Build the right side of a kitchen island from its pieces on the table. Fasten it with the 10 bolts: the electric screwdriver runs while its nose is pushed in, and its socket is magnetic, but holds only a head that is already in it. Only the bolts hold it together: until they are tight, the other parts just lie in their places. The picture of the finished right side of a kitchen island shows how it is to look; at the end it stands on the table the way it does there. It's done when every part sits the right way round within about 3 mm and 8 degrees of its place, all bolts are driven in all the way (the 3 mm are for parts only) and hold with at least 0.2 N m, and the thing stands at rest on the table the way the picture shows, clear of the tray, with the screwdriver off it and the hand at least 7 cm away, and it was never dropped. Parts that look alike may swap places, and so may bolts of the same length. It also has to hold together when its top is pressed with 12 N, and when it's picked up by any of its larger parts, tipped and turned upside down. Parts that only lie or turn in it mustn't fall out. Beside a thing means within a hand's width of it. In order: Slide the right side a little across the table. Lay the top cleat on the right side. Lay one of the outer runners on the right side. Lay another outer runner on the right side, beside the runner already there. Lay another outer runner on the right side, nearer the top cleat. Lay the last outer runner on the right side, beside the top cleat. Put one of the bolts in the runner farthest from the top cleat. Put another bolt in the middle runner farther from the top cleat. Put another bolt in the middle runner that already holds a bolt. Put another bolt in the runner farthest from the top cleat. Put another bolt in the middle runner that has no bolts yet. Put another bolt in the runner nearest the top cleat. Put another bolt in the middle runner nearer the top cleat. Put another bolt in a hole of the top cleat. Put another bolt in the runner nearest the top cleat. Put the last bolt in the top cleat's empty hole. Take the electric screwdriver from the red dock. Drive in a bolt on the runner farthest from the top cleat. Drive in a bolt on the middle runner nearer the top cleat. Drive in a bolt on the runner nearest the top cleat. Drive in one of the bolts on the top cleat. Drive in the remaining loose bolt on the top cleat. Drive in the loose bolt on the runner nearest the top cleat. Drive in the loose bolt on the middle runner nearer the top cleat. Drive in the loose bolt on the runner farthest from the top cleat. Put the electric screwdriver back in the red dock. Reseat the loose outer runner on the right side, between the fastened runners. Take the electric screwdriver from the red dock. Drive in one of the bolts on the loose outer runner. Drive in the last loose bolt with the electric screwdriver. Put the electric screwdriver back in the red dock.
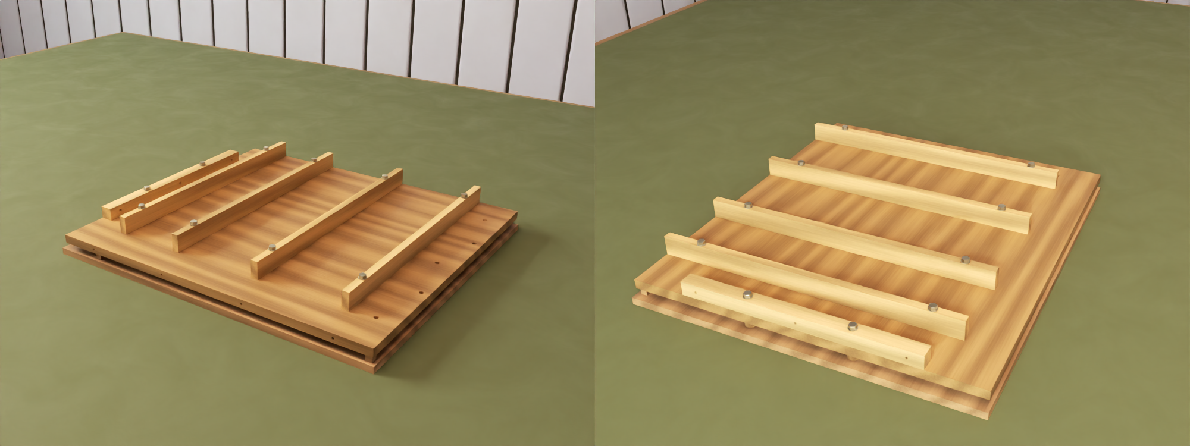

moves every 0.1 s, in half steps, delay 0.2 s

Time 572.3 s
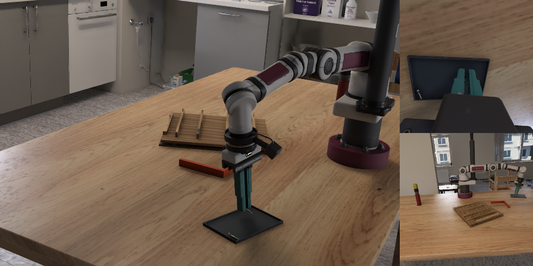C519 R531640526510599507575488565006

R500510500
R500506500
hold
hold
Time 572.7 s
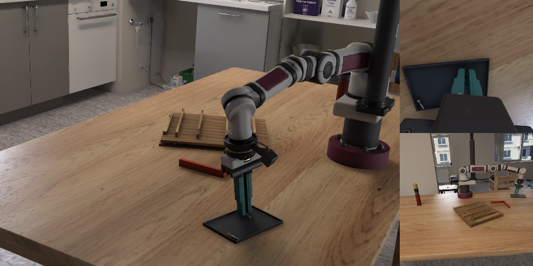C519 R531643526510599508579487559006

hold
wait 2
R500502500500500500514
R500502500500500500507
hold
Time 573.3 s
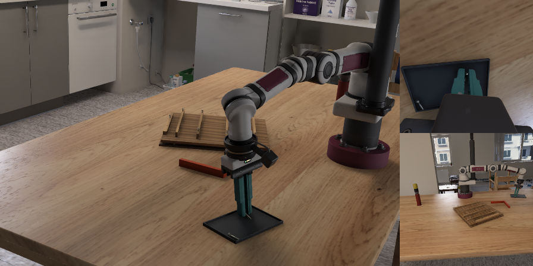C519 R531643526510599508579487559008

hold
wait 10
R500500500
R500496500
R499492498497500499500
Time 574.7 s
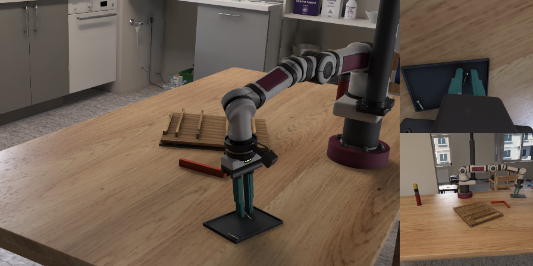C519 R531643526510599508579487559013

R499486498
R499480498491500496500
R502478499482502490500
R506478499470504486500
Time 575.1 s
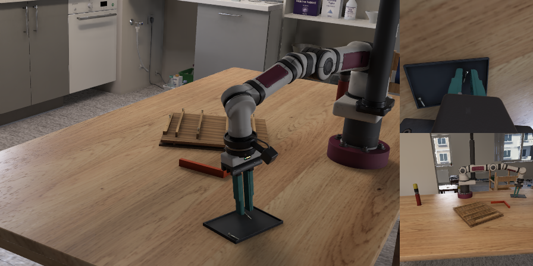C519 R531640526511599505579488560013

R510480496459508479500
R508484497449512475500
R506488499444514474500
R504496500442514475500
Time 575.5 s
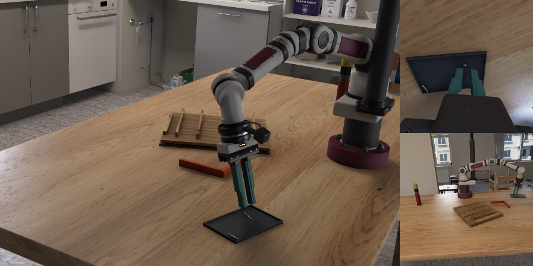C519 R533637524524594478581493558013

R502504499443514476500
R496508498447514479500
R493510500453514482500
R493510500464510487500
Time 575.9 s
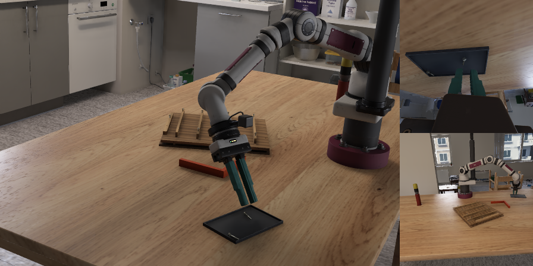C519 R534636521534573441586501551013

R496510500477506493500
R498506501486504497500
R500502500494502499500
hold
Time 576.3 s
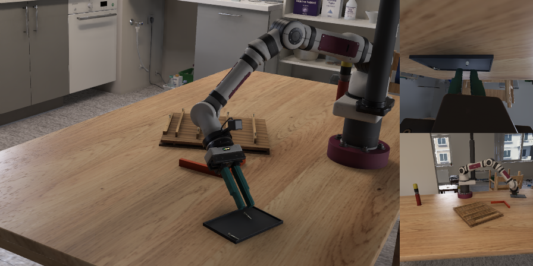C519 R533638521535558426589505546013

hold
hold
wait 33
R500506500
R501512502
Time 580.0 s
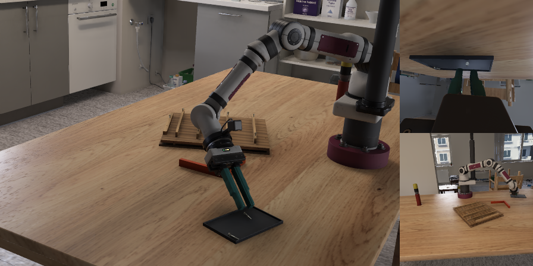C519 R533638520535558426589505545013

R501514502
R500512500
R499510498
R500508500
